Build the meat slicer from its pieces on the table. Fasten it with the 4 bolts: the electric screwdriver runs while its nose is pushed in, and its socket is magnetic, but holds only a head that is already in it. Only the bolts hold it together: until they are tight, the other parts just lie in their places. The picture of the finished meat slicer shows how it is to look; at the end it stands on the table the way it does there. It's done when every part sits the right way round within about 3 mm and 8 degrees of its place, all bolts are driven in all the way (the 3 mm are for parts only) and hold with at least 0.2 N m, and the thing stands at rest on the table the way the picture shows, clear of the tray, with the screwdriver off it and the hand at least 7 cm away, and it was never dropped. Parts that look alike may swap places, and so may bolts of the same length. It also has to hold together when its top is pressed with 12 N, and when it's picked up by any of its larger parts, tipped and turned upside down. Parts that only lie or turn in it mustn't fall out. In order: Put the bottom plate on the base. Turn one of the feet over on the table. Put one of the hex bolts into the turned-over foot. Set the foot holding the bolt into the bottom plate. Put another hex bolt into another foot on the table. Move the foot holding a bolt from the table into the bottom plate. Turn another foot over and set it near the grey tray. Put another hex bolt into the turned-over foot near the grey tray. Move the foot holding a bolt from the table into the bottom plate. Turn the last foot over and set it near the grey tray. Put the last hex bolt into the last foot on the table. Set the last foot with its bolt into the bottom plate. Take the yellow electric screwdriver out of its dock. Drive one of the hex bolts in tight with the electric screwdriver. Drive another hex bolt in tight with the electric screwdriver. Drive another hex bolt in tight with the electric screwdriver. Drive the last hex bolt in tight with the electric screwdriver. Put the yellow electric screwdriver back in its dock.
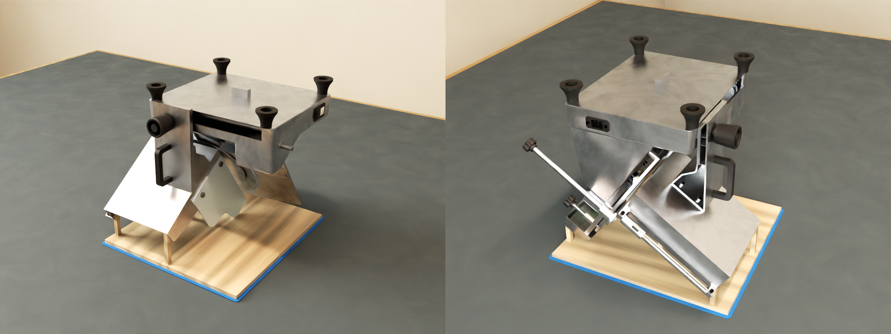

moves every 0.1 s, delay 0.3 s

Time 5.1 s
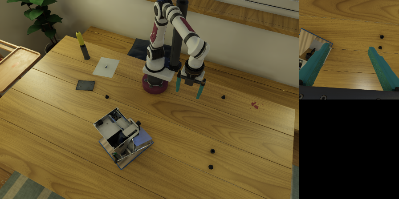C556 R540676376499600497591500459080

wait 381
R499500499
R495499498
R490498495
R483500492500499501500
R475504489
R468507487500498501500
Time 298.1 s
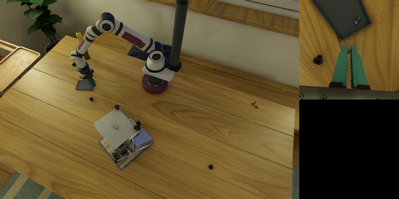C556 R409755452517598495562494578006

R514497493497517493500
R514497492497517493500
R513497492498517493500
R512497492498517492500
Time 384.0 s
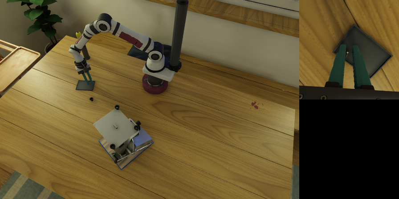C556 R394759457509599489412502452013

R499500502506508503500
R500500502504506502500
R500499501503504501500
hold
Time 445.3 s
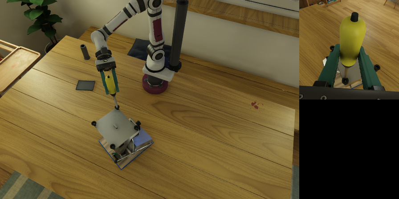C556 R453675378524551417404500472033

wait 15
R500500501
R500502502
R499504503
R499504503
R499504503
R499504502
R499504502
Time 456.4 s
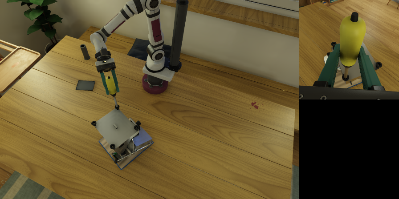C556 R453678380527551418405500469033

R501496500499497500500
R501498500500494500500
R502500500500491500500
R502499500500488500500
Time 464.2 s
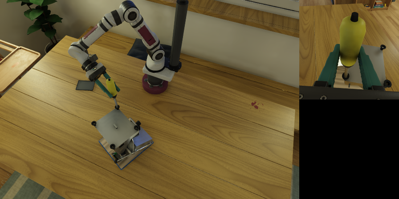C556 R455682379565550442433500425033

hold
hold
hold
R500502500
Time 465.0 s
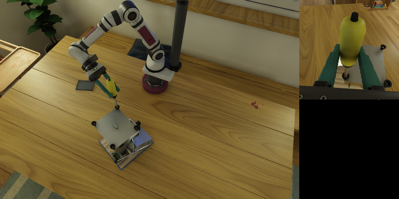C556 R455682379565550442433500425033

hold
R500502500
hold
R500503500
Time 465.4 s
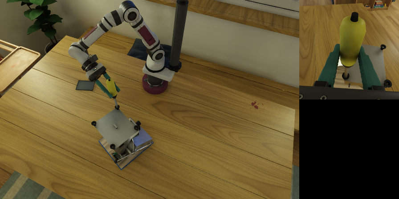C556 R455682379565550442434500425033

hold
hold
hold
hold
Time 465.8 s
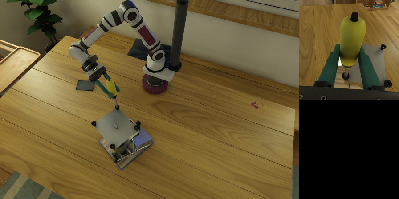C556 R455682379565550442433500425033

hold
hold
hold
R500502500
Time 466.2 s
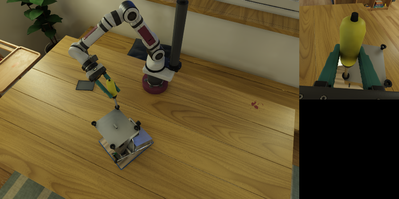C556 R455682379565550442433500425033

hold
R500503500
hold
hold
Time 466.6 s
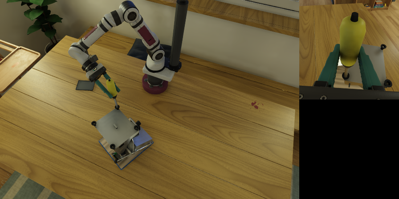C556 R455682379565550442433500425033

hold
hold
hold
hold
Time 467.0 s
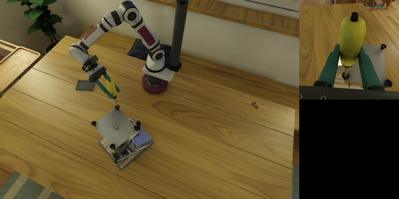C556 R455683379565550442433500425033

R500502500
hold
hold
R500502500
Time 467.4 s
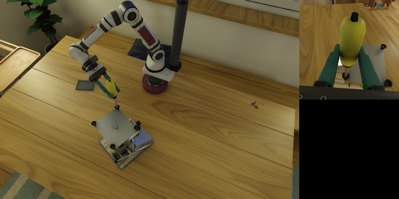C556 R455683379565550443434500425033

hold
hold
hold
hold
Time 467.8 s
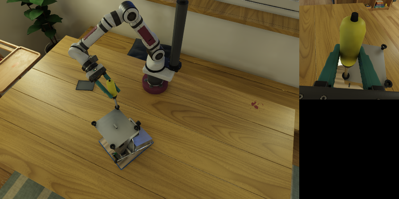C556 R455683379565550443434500425033

R500499500
R500493500
R500491500
R500491500
R500494500
R500495501
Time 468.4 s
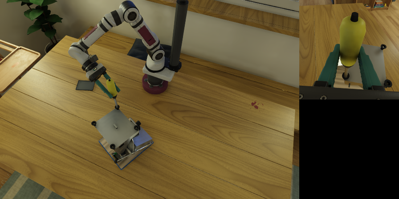C556 R455682379565550443434500425033

R499494501
R499492500
R500492500
R500494500
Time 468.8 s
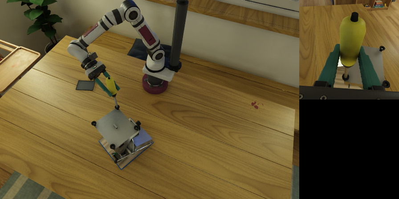C556 R455679379564551443434500425033

R501495499
R503497497
R503498497
hold
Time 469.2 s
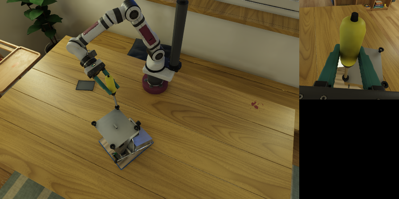C556 R455676379564551443434500425033

hold
R500500500
hold
hold
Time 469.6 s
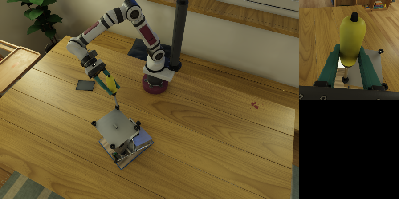C556 R456675378564550443434500425033

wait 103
R500499500
R501495498
R503491495500499500500
R507490489500498500500
R512490483500498500500
R518492476500497500500
R523495471499496501500
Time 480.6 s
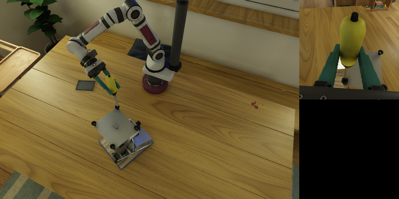C556 R457674377565551443434500425033

R527497468499496500500
R529497468499496499500
R529500471499497499500
R527503475499497500500
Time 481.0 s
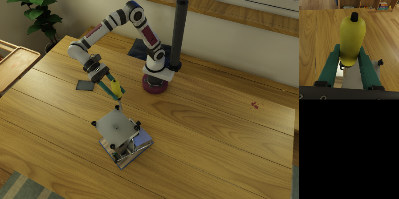C556 R465671367567552447438500421033

R521506481500498500500
R516508487500499499500
R509508492
R504508497
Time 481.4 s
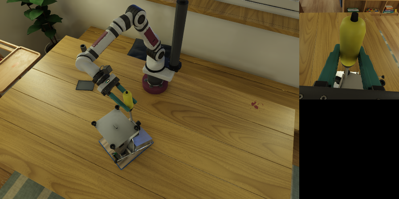C556 R478671354571551451444500417033

hold
R500501500
hold
hold
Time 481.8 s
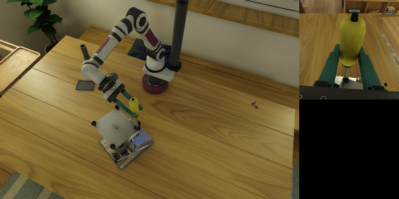C556 R483675350572551452444500417033

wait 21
R500500500
R498502500500503500500
R497504500500505500500
R497504500500505500500
R497504500500505500500
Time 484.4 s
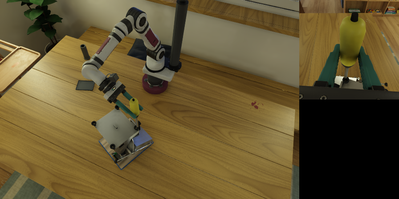C556 R483675350572551452444500417033

R497504500500505500500
R497503500500504500500
R498502501500503500500
hold
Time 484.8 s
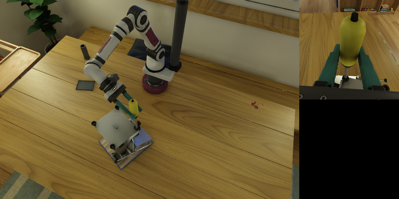C556 R482677350568551447439500421033

R500500500
hold
hold
hold
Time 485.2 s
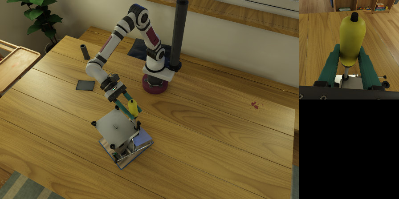C556 R480679350565550443434500424033

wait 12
R500499501500499500500
R500499501500498500500
hold
hold
hold
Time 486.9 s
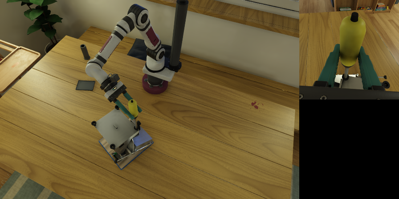C556 R481679350566551444435500424033

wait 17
R500501500
R500503500
R500503500
R500503500
hold
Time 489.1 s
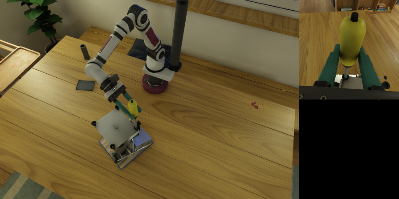C556 R481679350566551445436500423033

hold
hold
hold
hold
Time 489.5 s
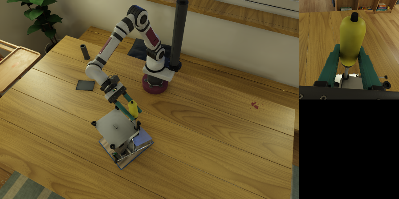C556 R481680350566551445436500423033

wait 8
R499499500500501500500
hold
hold
hold
hold
hold
hold
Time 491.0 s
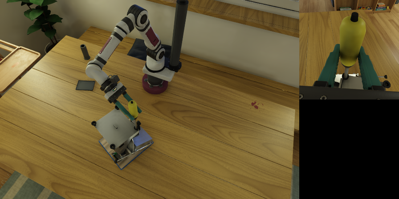C556 R480680350566551444435500424033

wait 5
R500500500
R500502500
hold
hold
hold
hold
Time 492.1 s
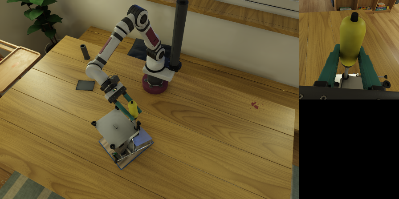C556 R480680350566551444435500424033

R501501499
hold
hold
hold
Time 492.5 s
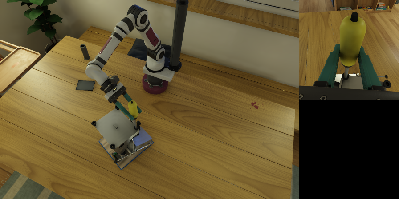C556 R480681350566551444435501424033

hold
hold
hold
hold
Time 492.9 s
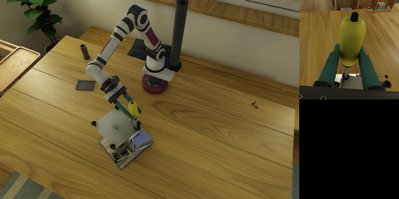C556 R481681350566551445435501424033

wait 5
R501498500
R501495499
R500493499
R500493500
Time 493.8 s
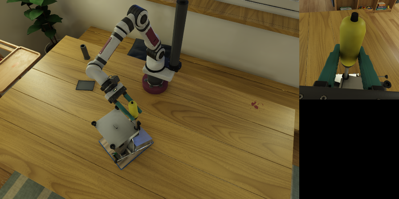C556 R481681350566551445435501424033

R500493500
R500492500
R500493500
R500495499
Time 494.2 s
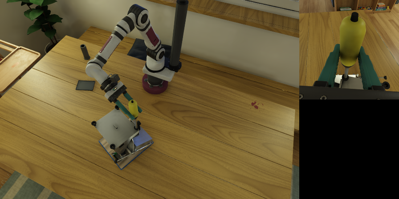C556 R481679350566551444435500424033

R502497497500501500500
R503498497500502500500
hold
hold
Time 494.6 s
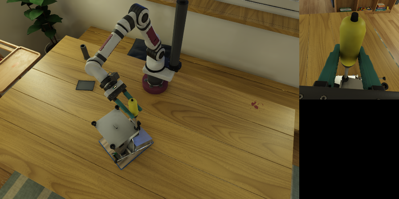C556 R481676350566551444435500424033

hold
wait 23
R500501500500499500500
R499503501500497500500
R498504503500495500500
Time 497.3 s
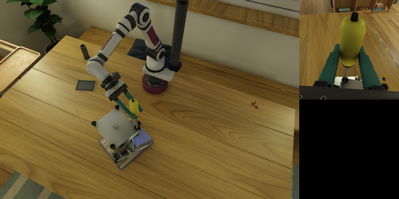C556 R482675349565551443434500425033

R499504503500495500500
R499504503500495500500
R499504503500495500500
R499503502500496499500
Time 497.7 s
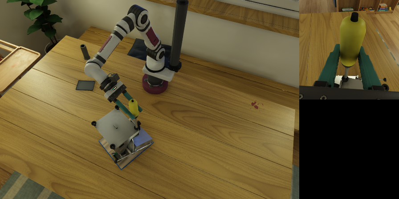C556 R481677350567551446437500422033

hold
R499501500500499500500
hold
R500499500
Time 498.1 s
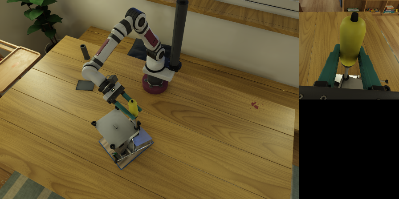C556 R481679351571551451443501418033

hold
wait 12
R500501500
R500503500
R500503500
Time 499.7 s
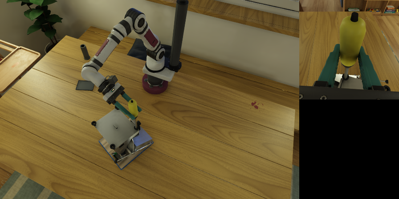C556 R481679350571551452444500417033

R500502500
hold
hold
hold
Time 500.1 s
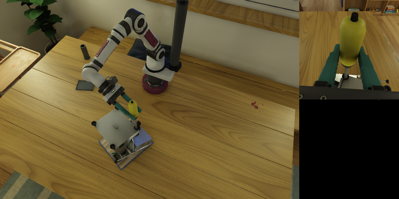C556 R481680350571551452444500417033

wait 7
R500500500500501500500
R499500500500502500500
R499499500500503500500
R499499500500503500500
hold
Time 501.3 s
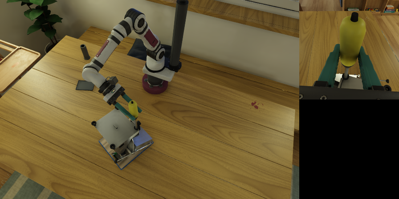C556 R481680350571551451443500418033

hold
hold
hold
hold
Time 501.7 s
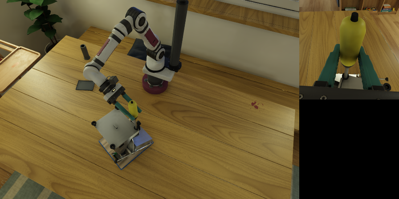C556 R481680350569551449440500420033

hold
hold
hold
hold
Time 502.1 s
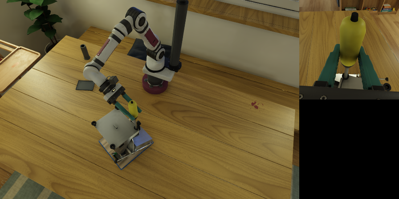C556 R481680350569551449440500420033

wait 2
R501499501500498500500
R501499501500497500500
R500499500500498500500
R500499500500499500500
hold
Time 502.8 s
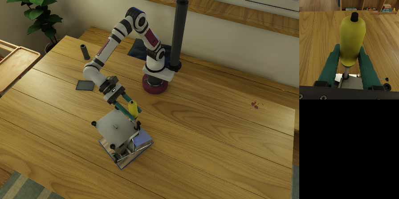C556 R481680351570551450441500419033

hold
hold
hold
hold
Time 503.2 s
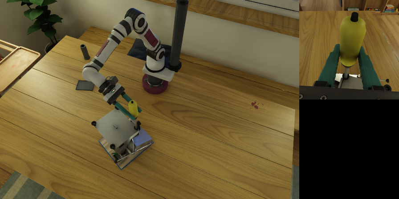C556 R481680351571551451443501418033

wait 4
R500500500
R500502500
R500503500
hold
R500500500
